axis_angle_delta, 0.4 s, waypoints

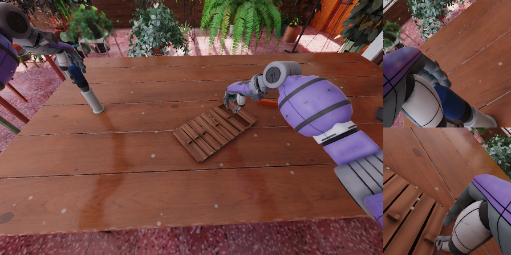R 647 -38 66, 2 2 -100, 62 79 3, 9, tips 15 30 124, 15 64 125, 7 44 74, -10 40 66. L 577 534 177, -1 3 -100, -97 -26 0, 52, tips 15 -14 124, 21 -81 126, 4 -81 125, -12 -82 122. Base. Head 13 50. Camera 181 17 475, 63 14 -77, 22 -97 0

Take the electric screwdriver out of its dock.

right position: 0.0 0.0 0.0; gripper: 0.9; thumb: 0.0 0.1 0.0; index: 0.0 -0.1 0.0; middle: 0.0 0.0 0.0; ring: 0.0 0.0 0.0
left position: 0.0 0.2 -2.6; rotation: -0.83 -0.43 0.36 0.1; gripper: 5.3; thumb: 0.0 0.2 0.1; index: 0.0 0.1 0.0; middle: 0.0 0.1 0.0; ring: 0.0 0.1 0.0
base: 0.0 0.0 0.0
head: -0.2 0.0
